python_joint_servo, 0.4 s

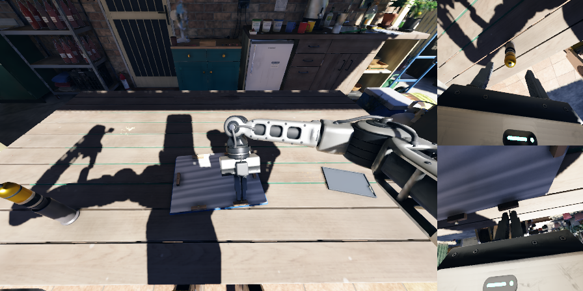R joints 72 19 -94 86 -73 99 62, 314 -64 51, -62 -9 -78, 12 -99 2, 6. L joints 124 105 -98 120 -85 115 -27, 257 460 241, -1 0 -100, -69 -72 0, 68. Torso joints 367. Base. Head 1 47. Camera 120 1 480, 68 1 -73, 2 -100 0
right.servo_j([1.262, 0.338, -1.638, 1.510, -1.273, 1.729, 1.084])
right.gripper.move(0.006)
left.servo_j([2.160, 1.832, -1.718, 2.092, -1.488, 2.013, -0.471])
left.gripper.move(0.068)
torso.move(0.367)
base.move(0.000, 0.000, 0.000)
head.move(0.016, 0.821)

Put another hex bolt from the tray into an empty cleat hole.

right.servo_j([1.256, 0.337, -1.642, 1.506, -1.279, 1.724, 1.081])
right.gripper.move(0.000)
head.move(0.016, 0.819)
